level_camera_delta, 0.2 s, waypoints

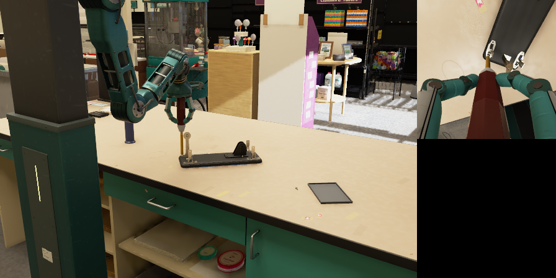R -109 380 1539, 0 100 2, 0 2 -100, 23, tips 0 -20 151, 20 11 151, -15 8 150. Base. Camera 543, 0 28 96, 100 1 0

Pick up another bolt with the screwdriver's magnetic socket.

R500504499499500501485t502516492i463491477m527494484 B500500500
